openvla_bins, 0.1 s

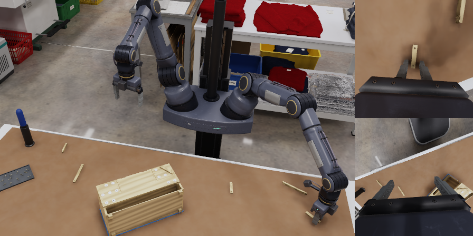R -214 -80 1516, -2 78 62, 89 30 -35, 110. L 570 409 1395, -3 79 61, 76 -39 53, 30. Base. Camera 1186, 2 -79 -62

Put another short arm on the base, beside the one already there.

128 128 128 128 128 128 255 128 128 128 129 128 128 0 128 128 128
